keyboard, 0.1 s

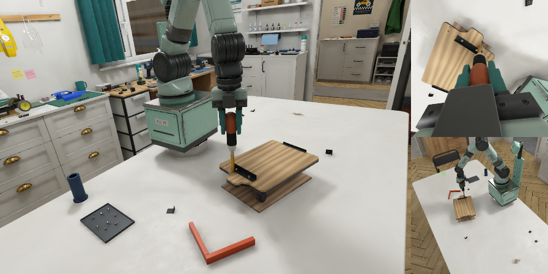R 52 283 671, 0 100 0, -99 0 16, 34. Camera 517, -3 41 91, 100 8 0

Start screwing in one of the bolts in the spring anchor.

> r3 s1 x34
